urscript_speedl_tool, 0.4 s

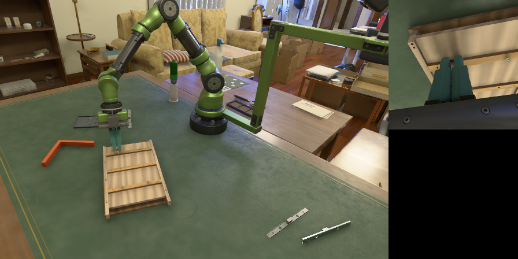R -242 517 692, 9 95 -29, 95 0 32, 6. Camera 1331, 3 53 85, 100 -5 0

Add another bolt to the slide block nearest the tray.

speedl(in_tool([0.000, 0.005, 0.001, 0.00, 0.00, 0.00]), a=5)
rq_move(255)
